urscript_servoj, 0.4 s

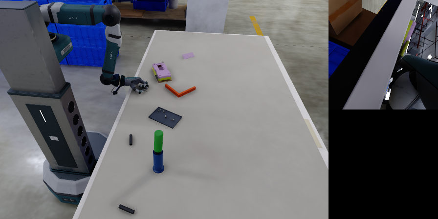R joints 77 84 114 -95 -73, 140 -480 765, -40 -85 -35, 89 -46 9, 6, tips 16 32 106, 18 62 108, 6 43 74. Torso joints 710. Base. Camera -902 -732 1551, 74 10 -66, 14 -99 0
servoj([1.3496, 1.4667, 1.9953, -1.6571, -1.2775])
rq_move(239)
set_thumb([0.016, 0.032, 0.106])
set_index([0.018, 0.062, 0.108])
set_middle([0.006, 0.043, 0.074])
set_torso([0.710])
set_base([0.000, 0.000, 0.0000])

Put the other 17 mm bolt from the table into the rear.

servoj([1.3501, 1.4699, 1.9912, -1.6550, -1.2771])
rq_move(255)
set_thumb([0.018, 0.036, 0.107])
set_index([0.018, 0.057, 0.108])
set_base([0.000, 0.000, 0.0001])
